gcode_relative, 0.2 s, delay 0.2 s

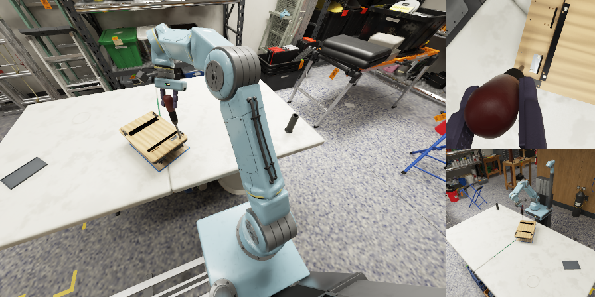R 543 201 291, -39 27 -88, 55 83 1, 34. Base. Camera 11 159 627, 59 -21 -78, -34 -94 0

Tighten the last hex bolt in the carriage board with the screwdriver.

G91 G1 X0.4 Y-0.3 Z-2.8 A0.0 B-0.1 C-1.2 S25.0
